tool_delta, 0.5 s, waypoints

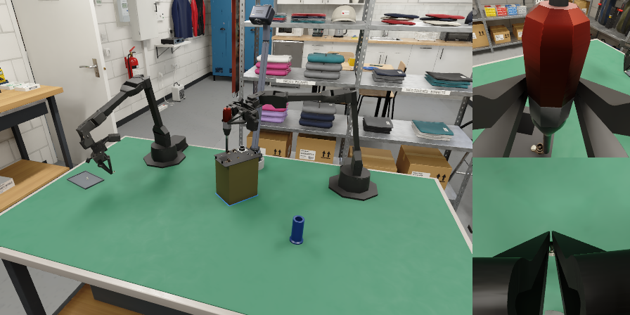R -536 658 1161, 39 92 1, -36 15 92, 2. L -35 425 1149, -72 29 -63, -66 -2 75, 33. Camera 1507, 0 45 89, 100 0 0

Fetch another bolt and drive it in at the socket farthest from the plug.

R338395533517467507498 L500500500500500500490
